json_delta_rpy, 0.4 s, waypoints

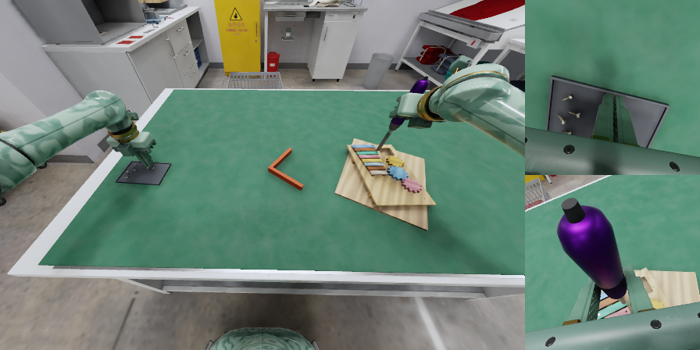R 674 -402 182, 75 -19 -63, -24 -97 0, 31. L 642 399 15, 4 0 -100, -5 -100 0, 2. Base. Head 0 50. Camera 214 0 456, 65 0 -76, 0 -100 0

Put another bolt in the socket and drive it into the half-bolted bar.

{"right": {"position": {"x": 0.6, "y": 1.0, "z": -0.7}, "rotation": {"roll": -0.1, "pitch": 0.0, "yaw": 0.0}, "grip": 0.00}, "left": {"position": {"x": -0.3, "y": -0.1, "z": -2.7}, "rotation": {"roll": 0.0, "pitch": 0.1, "yaw": 0.0}, "grip": 0.00}, "base": {"forward": -0.1, "left": 0.0, "turn_left": 0.0}}
